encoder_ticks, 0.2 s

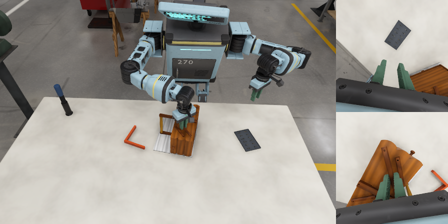R joints 112 19 -93 86 90 -87 32, 525 -58 946, 0 1 -100, 57 -82 0, 11. L joints 110 66 -70 123 98 -105 98, 400 310 1052, 1 0 -100, 64 -76 0, 28. Torso joints 439. Base. Camera 1283 -98 1823, -70 -4 -71, -5 100 0
3327,2262,995,3028,3067,1058,2417,11,3303,2796,1247,3443,3165,853,3161,28,439,0,0,2048

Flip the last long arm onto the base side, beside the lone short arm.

3325,2253,993,3022,3068,1054,2420,8,3303,2796,1247,3443,3165,853,3161,28,439,0,0,2048
